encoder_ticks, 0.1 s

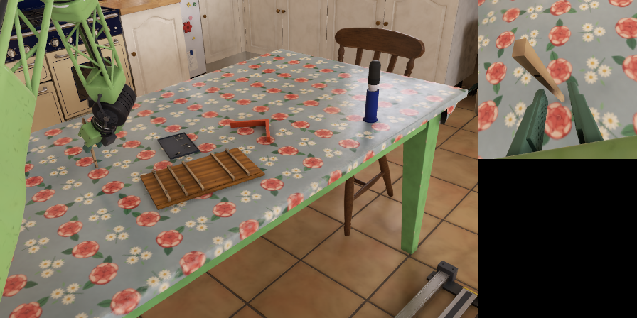R joints -5 48 110 103 34 -148, 912 203 69, 38 58 -71, 83 -55 0, 30. Torso joints 609. Base. Camera -150 -360 633, 86 10 -50, 8 -99 -7
1995,2599,3297,3224,2437,362,30,609,0,0,2048

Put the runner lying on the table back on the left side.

1982,2590,3324,3359,2409,309,30,609,0,0,2048
